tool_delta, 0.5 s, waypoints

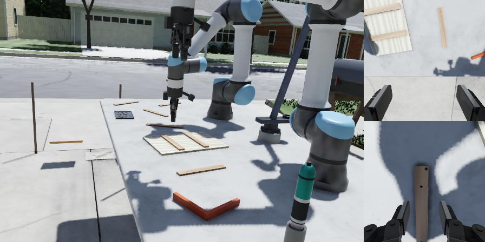R -11 379 1472, 2 99 14, -5 14 -99, 42. L -3 65 1046, 0 100 0, 31 0 -95, 85. Camera 443, 2 26 96, 100 -7 0

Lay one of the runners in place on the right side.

R508492539484499501500 L500500500500500500500
